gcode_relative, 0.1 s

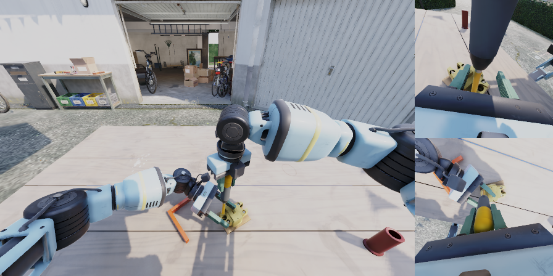R 479 -58 204, 0 0 -100, 48 -88 0, 31. L 456 -73 69, -44 -84 -32, -88 47 -2, 60. Base. Camera 206 0 557, 83 0 -56, 0 -100 0

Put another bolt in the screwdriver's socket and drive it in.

T1 G91 G1 X0.0 Y0.0 Z0.0 A0.0 B0.0 C0.0 S0.5
